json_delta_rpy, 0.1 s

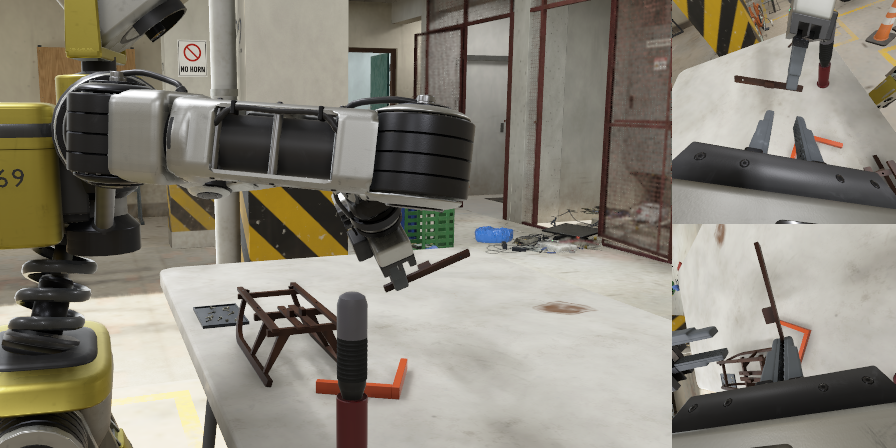R 435 -27 202, 44 44 -78, 0 -87 -49, 4. L 459 74 240, 0 -82 -57, -87 29 -41, 29. Base. Camera 24 -956 447, 32 93 -16, 95 -32 0

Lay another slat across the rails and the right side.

{"right": {"position": {"x": -4.0, "y": 10.0, "z": -5.8}, "rotation": {"roll": 1.4, "pitch": -0.7, "yaw": -0.6}, "grip": 0.00}, "left": {"position": {"x": 0.2, "y": -5.2, "z": -3.6}}}
